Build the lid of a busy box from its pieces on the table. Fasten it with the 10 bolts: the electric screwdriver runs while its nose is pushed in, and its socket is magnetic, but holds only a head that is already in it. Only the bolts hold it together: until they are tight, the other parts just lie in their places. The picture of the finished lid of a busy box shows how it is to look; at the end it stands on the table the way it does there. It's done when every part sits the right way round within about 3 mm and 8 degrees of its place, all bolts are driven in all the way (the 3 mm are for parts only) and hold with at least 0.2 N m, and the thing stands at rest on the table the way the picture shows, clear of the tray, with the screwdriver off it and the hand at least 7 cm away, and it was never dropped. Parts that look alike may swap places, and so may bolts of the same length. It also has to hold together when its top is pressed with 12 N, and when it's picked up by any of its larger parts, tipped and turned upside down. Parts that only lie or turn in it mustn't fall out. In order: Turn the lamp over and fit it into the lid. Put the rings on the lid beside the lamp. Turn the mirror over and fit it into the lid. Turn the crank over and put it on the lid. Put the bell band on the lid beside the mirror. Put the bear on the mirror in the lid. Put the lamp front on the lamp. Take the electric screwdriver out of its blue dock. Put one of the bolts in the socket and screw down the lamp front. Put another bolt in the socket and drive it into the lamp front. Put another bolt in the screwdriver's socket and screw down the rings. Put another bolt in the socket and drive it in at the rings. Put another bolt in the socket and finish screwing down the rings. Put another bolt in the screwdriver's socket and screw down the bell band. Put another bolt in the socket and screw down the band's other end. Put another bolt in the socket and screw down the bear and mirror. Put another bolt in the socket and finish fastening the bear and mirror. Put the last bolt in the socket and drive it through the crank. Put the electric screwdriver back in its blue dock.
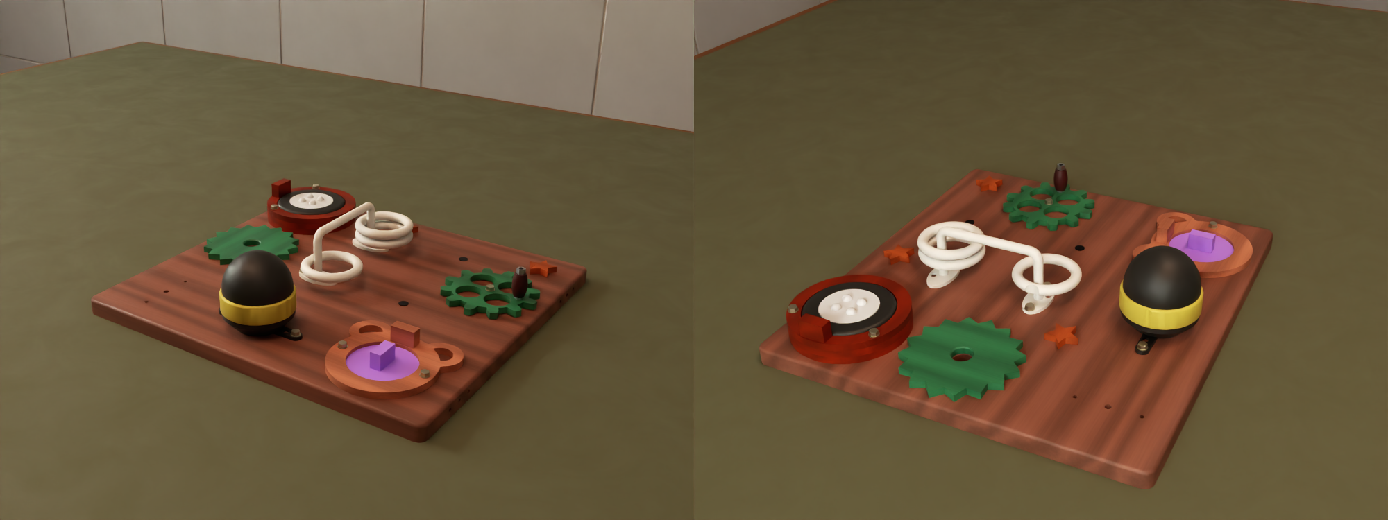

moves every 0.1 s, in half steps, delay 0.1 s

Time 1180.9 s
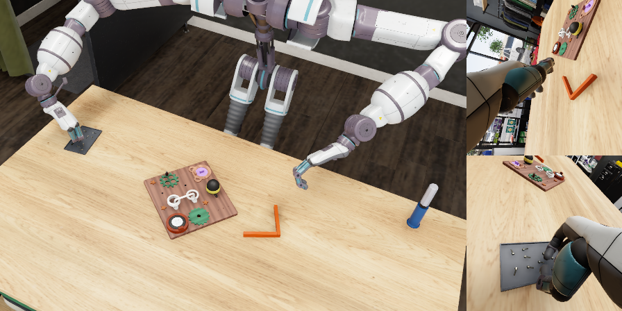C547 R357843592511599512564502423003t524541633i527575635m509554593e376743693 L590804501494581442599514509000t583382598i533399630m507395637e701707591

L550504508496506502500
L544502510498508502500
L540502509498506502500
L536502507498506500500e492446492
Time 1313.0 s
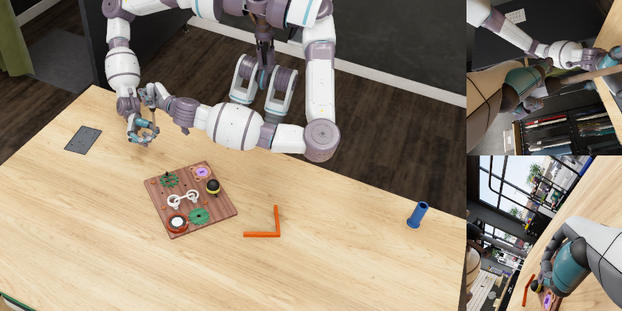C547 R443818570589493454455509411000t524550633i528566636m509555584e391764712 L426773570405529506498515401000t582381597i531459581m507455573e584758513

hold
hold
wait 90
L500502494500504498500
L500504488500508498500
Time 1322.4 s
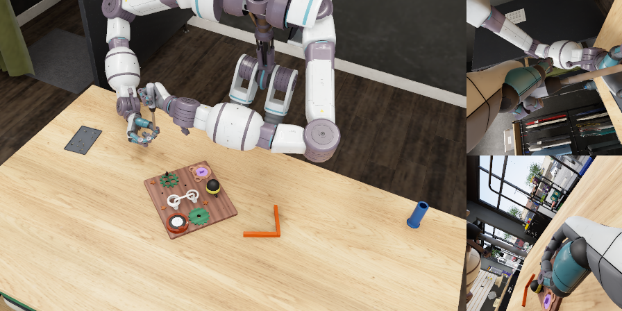C547 R443818570589493454455509411000t524550633i528566636m509555584e391764712 L426773570405529507497515401000t582381597i531459581m507455573e584759513

L499510480500516498500
L499512480500520498500
L500516500500516498500
L499514526500510500500
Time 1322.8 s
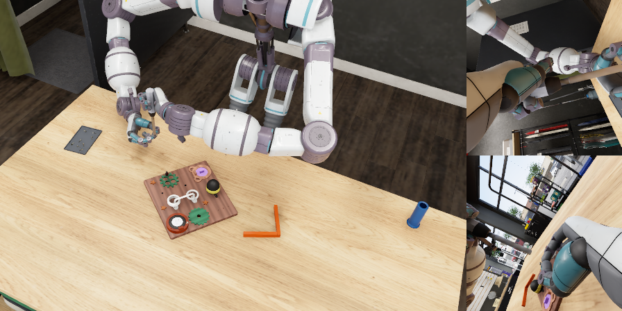C547 R443818570589493454455509411000t524550633i528566636m509555584e391764712 L426775567406530517487515402000t582381597i531459581m507455572e582762515

L501512538
L503506530
L504500514
L502500504
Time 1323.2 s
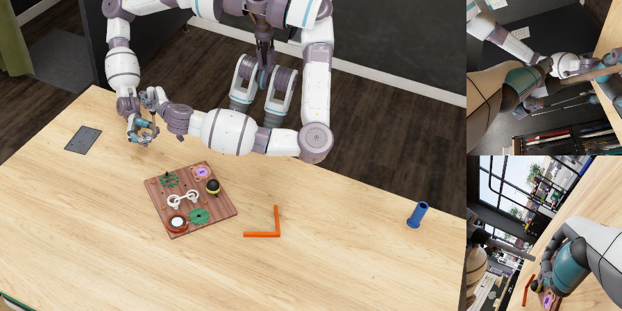C547 R443818570589493454455509411000t524550633i528566636m509555584e390764712 L426777574406529520484515402000t582381597i531459581m507455572e580765516

hold
hold
hold
hold
hold
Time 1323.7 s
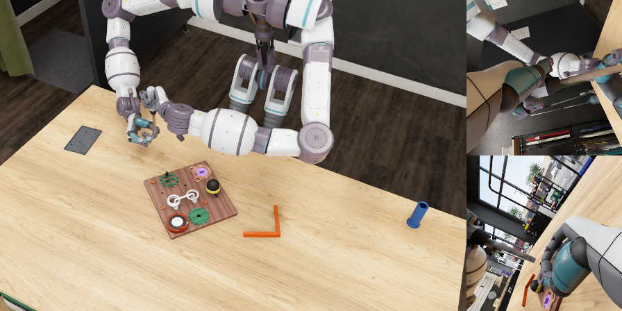C547 R443818570589493454455509411000t524550633i528566636m509555584e391764712 L426778574406529520484515402000t582381597i531459581m507455572e580765516

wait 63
L494498504
L486496508
L474492513500502498500
L469490515
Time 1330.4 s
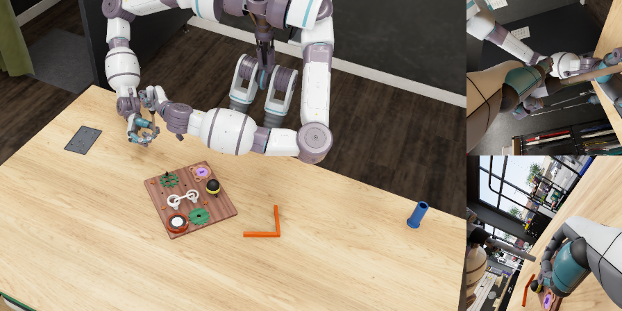C547 R443818570589493454455509411000t524550633i528566636m509555584e391764712 L424777574407529520484515402000t582381597i531459581m507455572e577764516

L490496504
L518504489500502500500
L531506481
L526504487
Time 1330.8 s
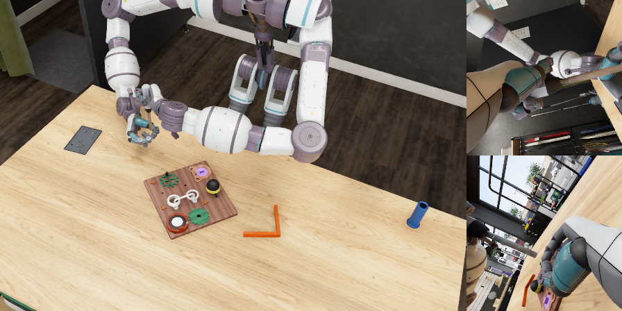C547 R443818570589493454455509411000t524550633i528566636m509555584e390764712 L423777574407529521482515403000t582381597i531459581m507455572e578765516

L512502494
hold
hold
L500498500
